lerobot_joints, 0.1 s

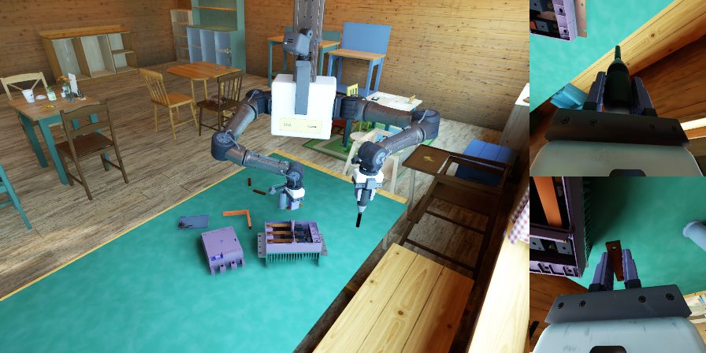R joints 79 15 -103 104 75 -77 -34, 420 14 171, 0 0 -100, -82 -58 0, 18. L joints 101 50 -104 99 96 -84 -119, 542 285 346, 0 0 -100, -23 97 0, 37. Torso joints 407. Base. Camera 1563 100 1024, -84 -16 -53, -19 98 0
{"right_j1.pos": 78.6, "right_j2.pos": 15.2, "right_j3.pos": -103.5, "right_j4.pos": 104.0, "right_j5.pos": 75.1, "right_j6.pos": -76.8, "right_j7.pos": -33.5, "right_grip.pos": 19, "left_j1.pos": 101.2, "left_j2.pos": 50.1, "left_j3.pos": -103.5, "left_j4.pos": 98.7, "left_j5.pos": 96.2, "left_j6.pos": -84.3, "left_j7.pos": -119.3, "left_grip.pos": 39, "t1.pos": 406.6, "forward.pos": 0.0, "left.pos": 0.0, "turn_left.pos": 0.0}

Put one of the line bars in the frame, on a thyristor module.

{"right_j1.pos": 78.4, "right_j2.pos": 10.2, "right_j3.pos": -101.4, "right_j4.pos": 93.7, "right_j5.pos": 77.1, "right_j6.pos": -77.0, "right_j7.pos": -28.9, "right_grip.pos": 0, "left_j1.pos": 101.0, "left_j2.pos": 50.1, "left_j3.pos": -103.6, "left_j4.pos": 98.6, "left_j5.pos": 96.0, "left_j6.pos": -84.1, "left_j7.pos": -119.4, "left_grip.pos": 1, "t1.pos": 409.7, "forward.pos": -0.1, "left.pos": -0.1, "turn_left.pos": 0.0}
